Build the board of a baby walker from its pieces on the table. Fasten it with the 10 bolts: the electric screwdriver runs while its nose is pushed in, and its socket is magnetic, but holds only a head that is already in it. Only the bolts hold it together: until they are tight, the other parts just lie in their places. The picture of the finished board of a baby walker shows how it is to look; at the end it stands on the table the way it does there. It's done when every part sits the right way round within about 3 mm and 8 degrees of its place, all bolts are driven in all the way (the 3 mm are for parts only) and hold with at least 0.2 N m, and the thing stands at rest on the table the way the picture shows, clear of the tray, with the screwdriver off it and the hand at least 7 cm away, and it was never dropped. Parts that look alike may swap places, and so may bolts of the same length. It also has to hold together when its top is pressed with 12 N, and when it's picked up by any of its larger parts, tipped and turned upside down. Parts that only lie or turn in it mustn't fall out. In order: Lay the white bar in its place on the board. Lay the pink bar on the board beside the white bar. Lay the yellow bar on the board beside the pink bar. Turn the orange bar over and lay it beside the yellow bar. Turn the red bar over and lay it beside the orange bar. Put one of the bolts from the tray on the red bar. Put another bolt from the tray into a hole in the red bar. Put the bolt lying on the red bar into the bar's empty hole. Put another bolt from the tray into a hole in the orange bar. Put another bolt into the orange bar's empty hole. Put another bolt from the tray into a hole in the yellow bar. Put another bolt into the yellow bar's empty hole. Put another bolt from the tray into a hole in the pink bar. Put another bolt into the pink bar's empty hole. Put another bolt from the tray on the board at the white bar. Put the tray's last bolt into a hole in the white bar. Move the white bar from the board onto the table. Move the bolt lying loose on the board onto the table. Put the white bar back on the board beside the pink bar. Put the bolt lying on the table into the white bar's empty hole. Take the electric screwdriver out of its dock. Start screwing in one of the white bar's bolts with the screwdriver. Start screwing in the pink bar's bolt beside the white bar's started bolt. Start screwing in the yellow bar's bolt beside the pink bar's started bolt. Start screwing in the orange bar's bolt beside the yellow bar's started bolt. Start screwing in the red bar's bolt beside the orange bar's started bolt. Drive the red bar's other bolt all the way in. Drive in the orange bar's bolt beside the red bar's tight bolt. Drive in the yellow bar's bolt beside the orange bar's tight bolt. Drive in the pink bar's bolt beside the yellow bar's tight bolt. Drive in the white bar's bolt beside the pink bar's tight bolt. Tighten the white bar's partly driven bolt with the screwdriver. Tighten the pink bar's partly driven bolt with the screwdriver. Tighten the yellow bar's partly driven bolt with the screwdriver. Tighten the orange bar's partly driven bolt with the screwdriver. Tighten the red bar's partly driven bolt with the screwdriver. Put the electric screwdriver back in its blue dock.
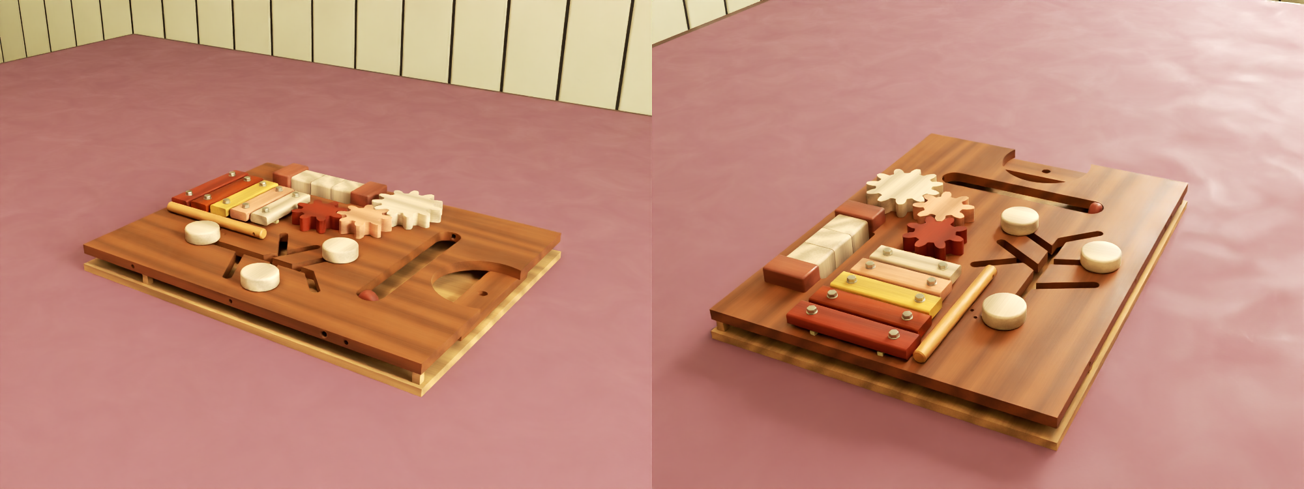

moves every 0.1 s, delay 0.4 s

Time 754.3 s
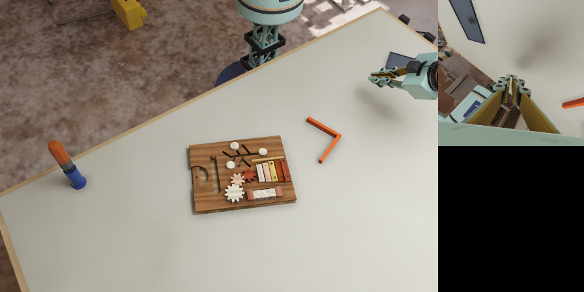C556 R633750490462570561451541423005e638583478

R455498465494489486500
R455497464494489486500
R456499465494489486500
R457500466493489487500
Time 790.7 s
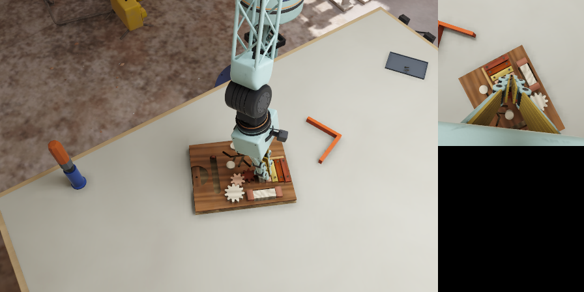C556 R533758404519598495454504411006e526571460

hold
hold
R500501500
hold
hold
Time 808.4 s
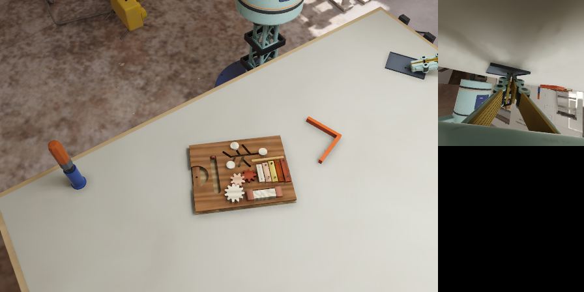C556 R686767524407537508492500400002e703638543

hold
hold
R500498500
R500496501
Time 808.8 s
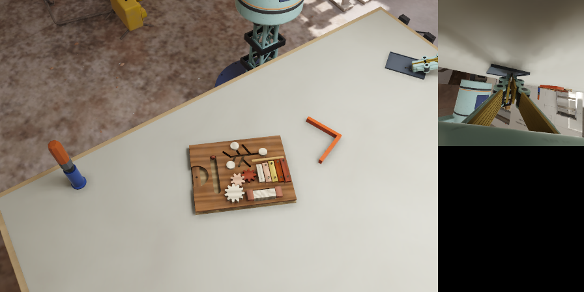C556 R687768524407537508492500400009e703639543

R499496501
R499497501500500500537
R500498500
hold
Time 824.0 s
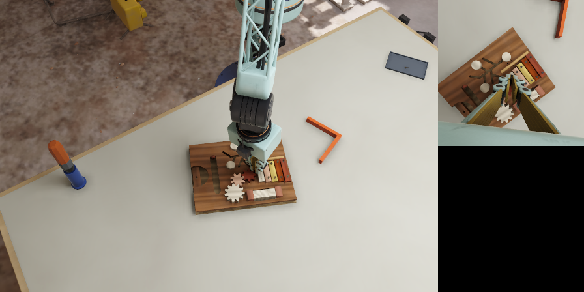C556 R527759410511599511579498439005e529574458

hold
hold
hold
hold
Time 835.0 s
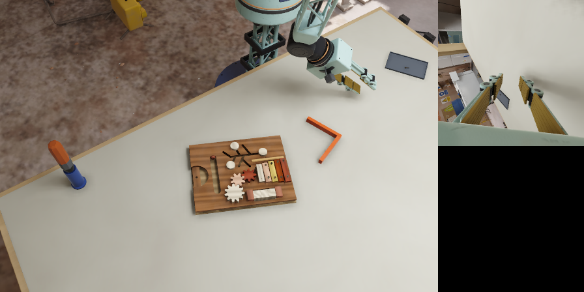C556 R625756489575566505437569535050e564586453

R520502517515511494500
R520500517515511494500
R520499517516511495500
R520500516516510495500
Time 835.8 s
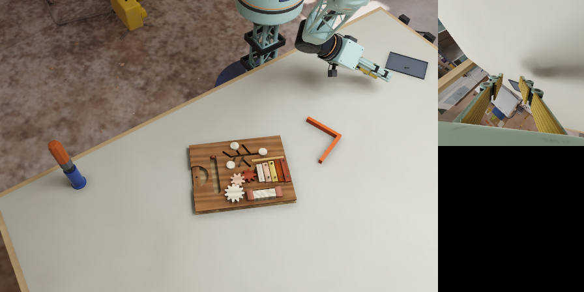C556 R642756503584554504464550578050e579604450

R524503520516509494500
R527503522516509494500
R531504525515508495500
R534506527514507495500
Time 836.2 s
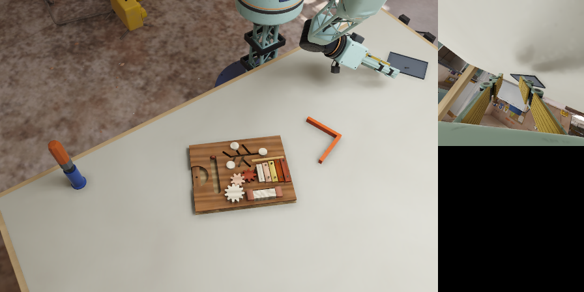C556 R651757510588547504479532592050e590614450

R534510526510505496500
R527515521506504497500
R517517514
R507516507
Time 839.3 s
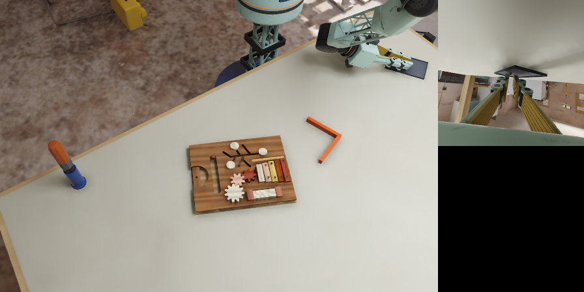C556 R674767528593537502498500600013e628641463

hold
hold
R500500500
hold
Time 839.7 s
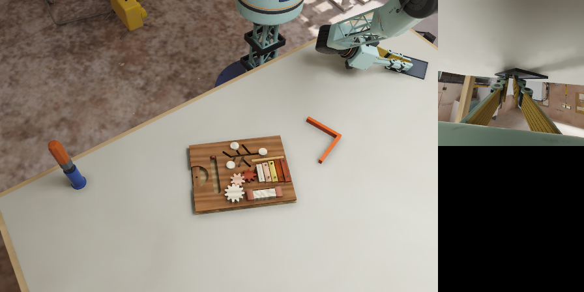C556 R674769528593537502498500600013e628642463

hold
R500501500
hold
hold
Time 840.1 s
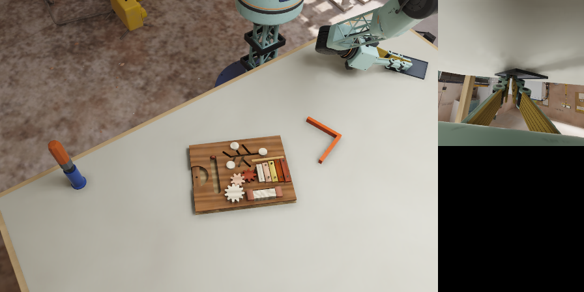C556 R674769528593536502498500600006e627643463

hold
hold
hold
hold
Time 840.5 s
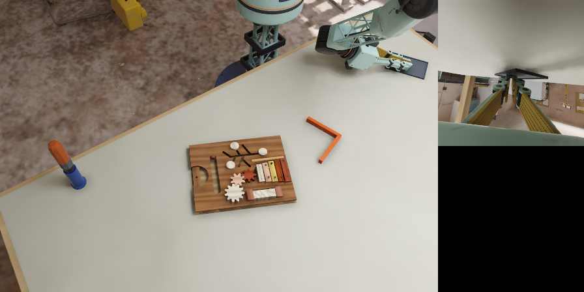C556 R674769528593536502498500600006e627643463

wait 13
R500494499
R499485498
R491475492498499501500
R481469484496498502500
R470470476493496503500
R463477471489494504500
R462484469486493505500
R464489470484492506500
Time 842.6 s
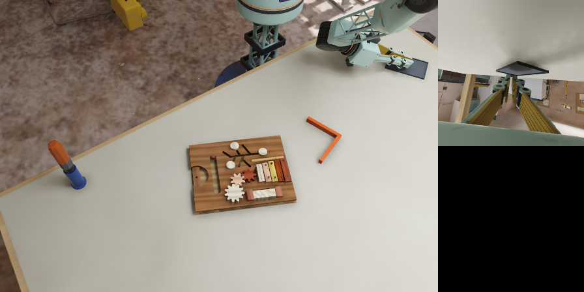C556 R673763526593537501498501600006e626636462

R468493471484492508500
R469496471484492508500
R470498472484491508500
R470499474483491508500
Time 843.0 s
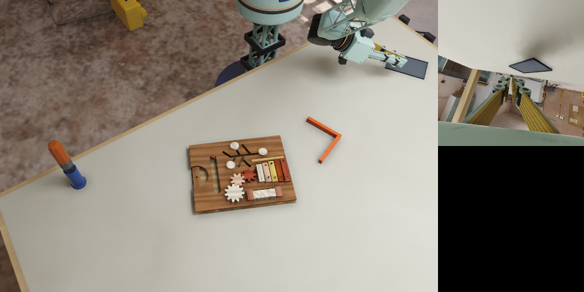C556 R659753516591542500492516598006e602618453

R470499474484491509500
R469498474484491509500
R468497473485490509500
R468497472485490509500
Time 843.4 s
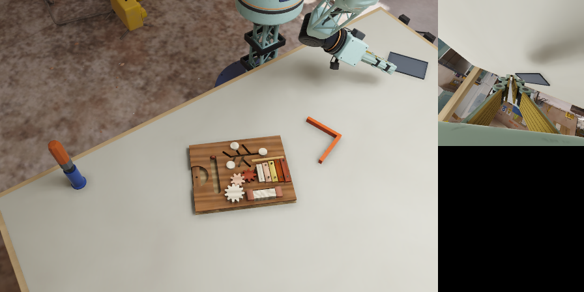C556 R646751504586550500479537591006e583603451

R469499472485489509500
R470500473485489509500
R470500474486489509500
R470500474486489509500
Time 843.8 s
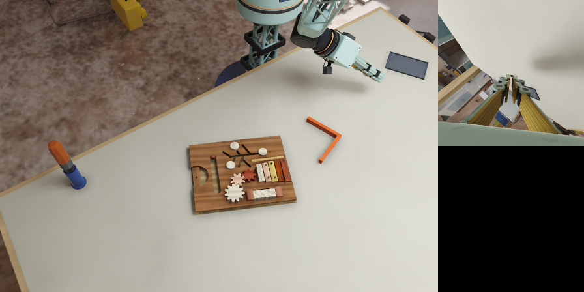C556 R633750494581559499463553576006e569590452

R470499473486488509500
R470499473486488509500
R470499473486488509500
R470500474487488509500
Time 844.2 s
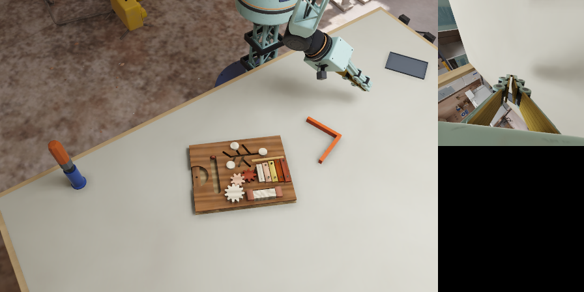C556 R620750483575566498446562557006e558579455

R470500474487487509500
R470500474488487510500
R470499473488487510500
R471498474488487510500
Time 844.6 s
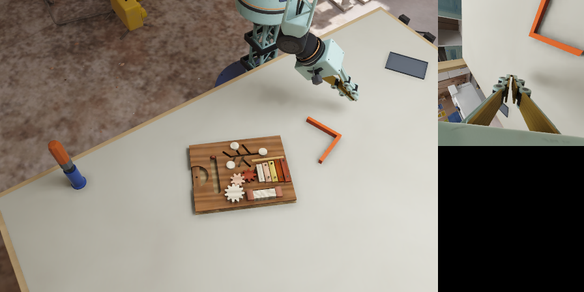C556 R608749472568573497432565534006e550570458

R470499474489486509500
R468499474489486509500
R468500473489485509500
R470500474490485510500
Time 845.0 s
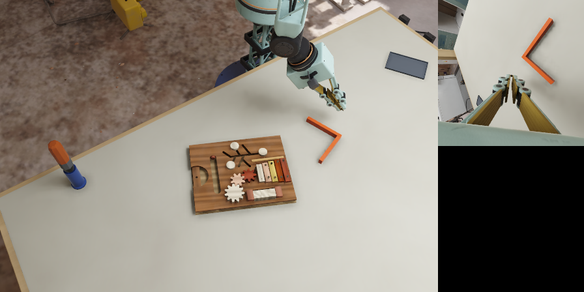C556 R595748462560580496421560509006e544563462

R471500473490485510500
R470500473490485510500
R469500473491485509500
R470501472491485509500
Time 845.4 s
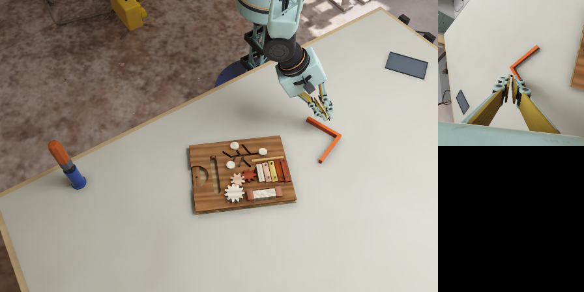C556 R584748453553585495416552487006e539558464

R471500473492485510500
R471500474492484510500
R470499474492484510500
R469500473492484510500
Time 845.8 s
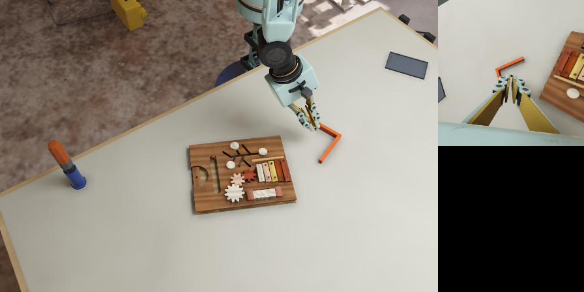C556 R570748441543590494417537459006e536556466

R470501474493484510500
R470501473494484510500
R467502470495484509500
R463503467495484509500
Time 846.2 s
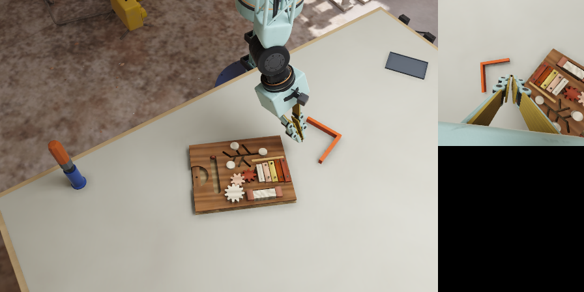C556 R558747430534594493425522437006e534555467

R462506466496487508500
R464508467496490507500
R471513474497494505500
R480518481
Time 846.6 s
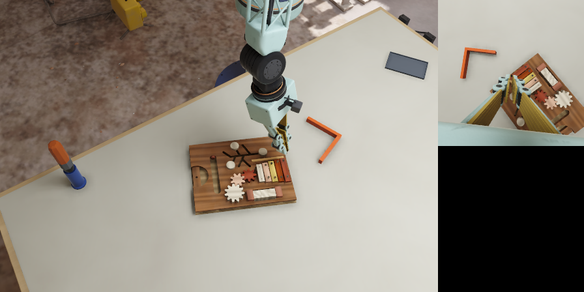C556 R547747421525596492438509422006e531556467

R489519490
R496518497498500501500
R500511500
R501505501
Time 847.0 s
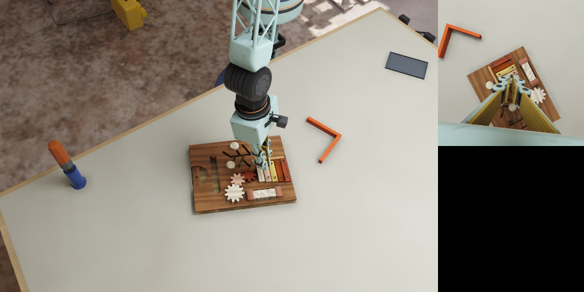C556 R532750407518598492453502412006e525563464

hold
hold
hold
hold
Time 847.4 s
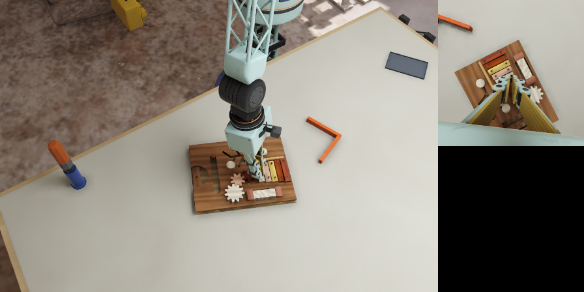C556 R528757404517598490454499411006e524569462

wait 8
R500501500
R500502501499500501500
hold
hold
R500501500
hold
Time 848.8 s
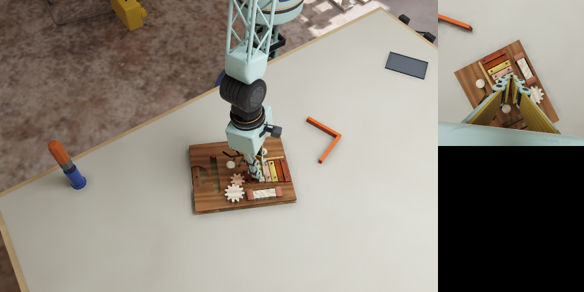C556 R528757404517598490454499411006e524569462

R500502500
R500501500
R500502500
R500502500
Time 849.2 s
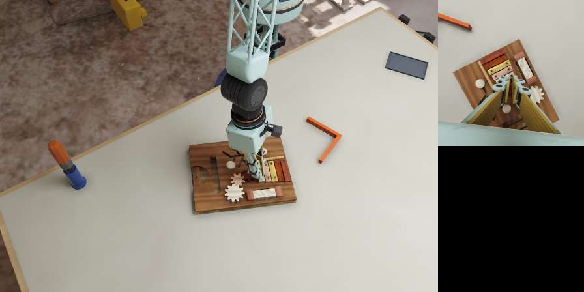C556 R528758404516598489454498411006e524568462

R500502500
hold
R499501500
hold
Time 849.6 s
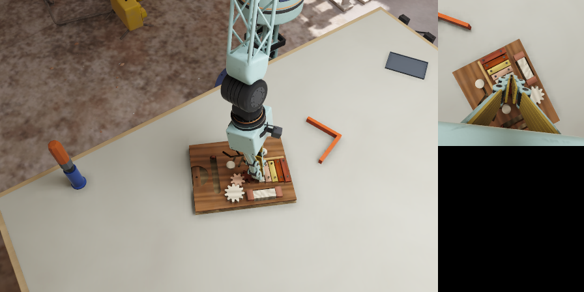C556 R528759404516598489454498411006e524569461

hold
R500501500
hold
hold
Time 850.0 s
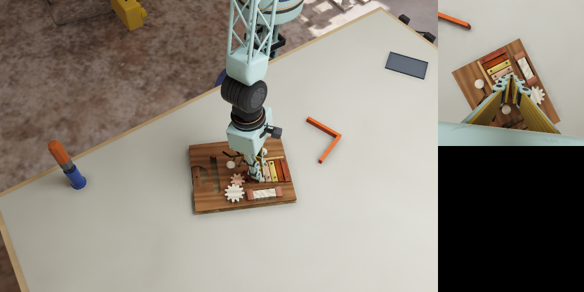C556 R528759404516598489454498411006e524570461

R501501500
hold
hold
R500502500
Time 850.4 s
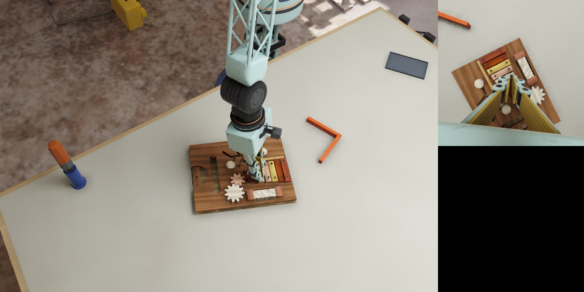C556 R528760404516598489454498411006e524570461

hold
hold
hold
hold
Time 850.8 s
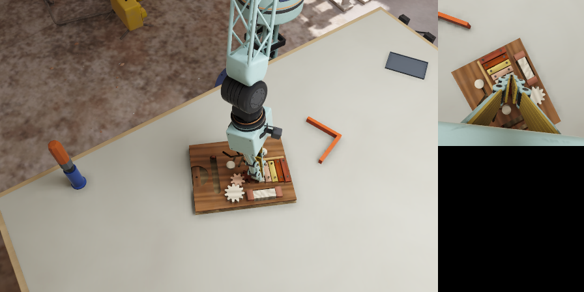C556 R528760404516598489454498411006e524570461

hold
hold
hold
hold
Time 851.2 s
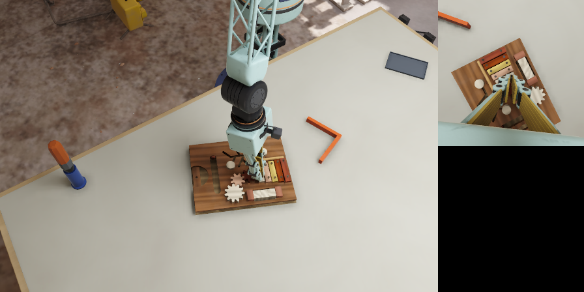C556 R528760404516598489454498411006e524570461

hold
hold
hold
hold
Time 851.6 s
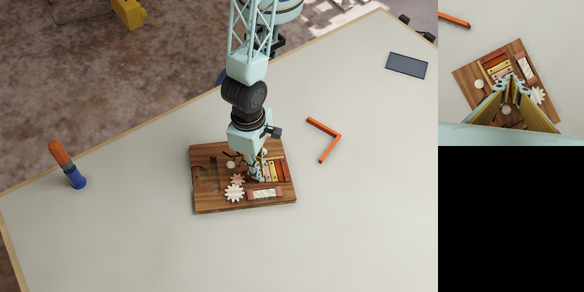C556 R528760404516598489454498411006e524570461

R500500499501500501500
R500499500
hold
R501499500
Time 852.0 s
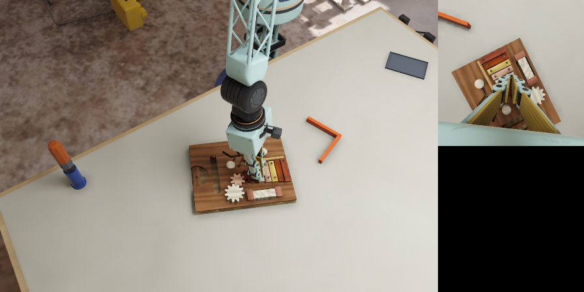C556 R528760404516598489454498411006e524570461

hold
R501500500500500500514
R500500500500500500505
hold
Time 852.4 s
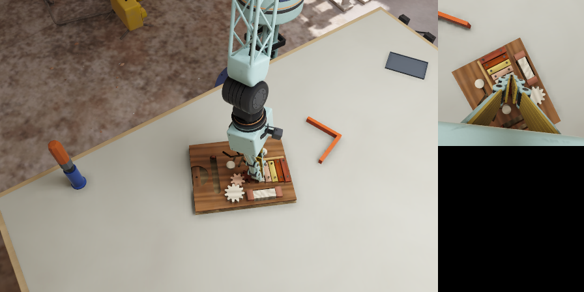C556 R528760404515598490454498411006e525570461

hold
hold
hold
hold
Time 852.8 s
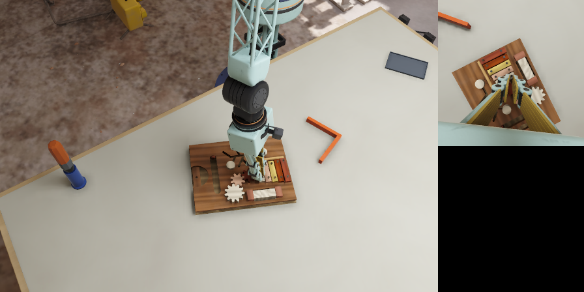C556 R528760404515598490454498411017e525570461

hold
hold
hold
hold
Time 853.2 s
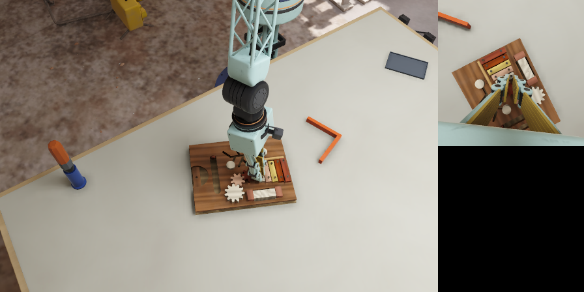C556 R528760404515598490454498411011e525570461

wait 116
R500500500500500500540
R500496501500499500540
R500491501500498501540
R500491501500494502540
R500496502501488504540
R500500503501484505529
R501500503501482506500
R501500503501482506500
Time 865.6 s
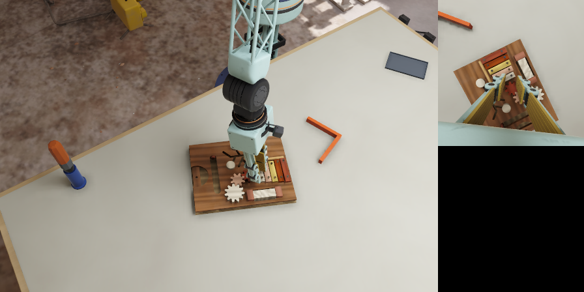C556 R528757404514598490456497410041e525568462

R500501503501482507500
R499501503501483506500
R500500503502484505500
R501501502502487504500
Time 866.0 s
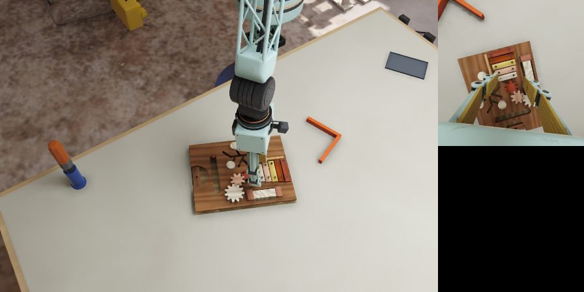C556 R528757405510599494478496403077e528567462

R500501501502489504500
R500501502501492503500
R500501502501495502500
hold
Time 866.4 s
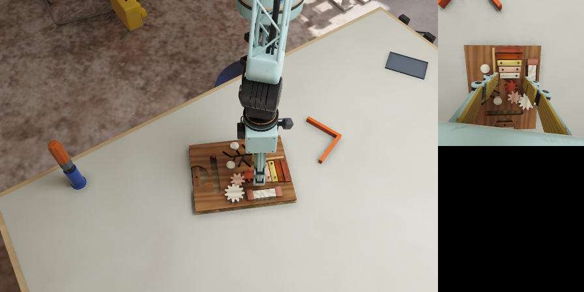C556 R528757407504600497502497400077e532567461

hold
hold
hold
hold
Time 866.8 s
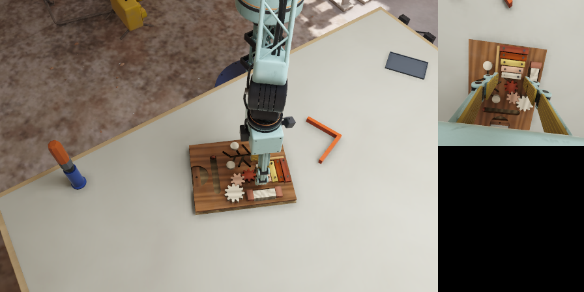C556 R528757407501600499512499401077e535568460

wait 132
R500501500500499500489
R500502500
R500504500
R500504500
R501504500501500501500
R501503500
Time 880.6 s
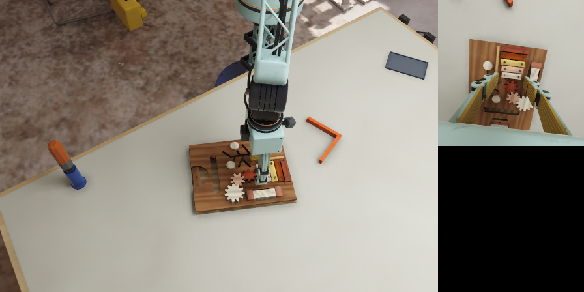C556 R528757407500600499513499401077e535568460

hold
R500501500
hold
hold
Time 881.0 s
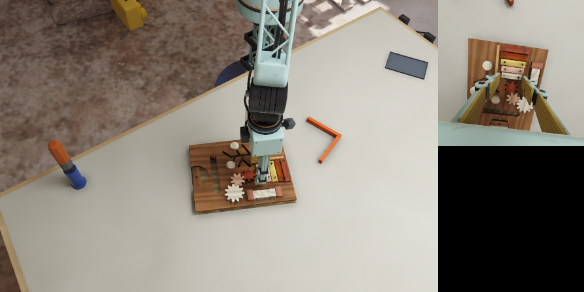C556 R529759407500600500513500401066e535569460

hold
R500500500
hold
hold
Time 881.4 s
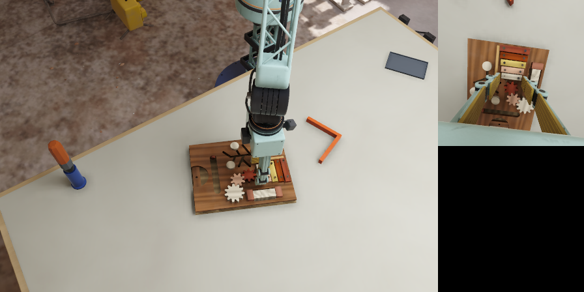C556 R529760407500600500513500401066e535570459

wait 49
R500500499
hold
R500501499501500500500
hold
R500502500
hold
R500502500
